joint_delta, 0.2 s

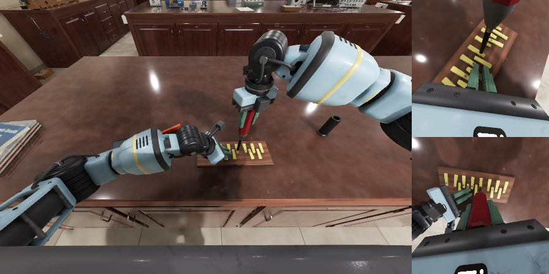R joints 119 30 -81 93 -90 99 41, 540 -136 186, 0 0 -100, 37 -93 0, 33. L joints 87 19 -76 97 -125 51 6, 517 -87 38, 27 -65 -71, -92 -38 0, 9. Torso joints 373. Base. Head 0 50. Camera 203 0 510, 64 0 -77, 0 -100 0

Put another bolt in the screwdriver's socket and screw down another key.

R497501499502497496500467 L500500500499501500499501
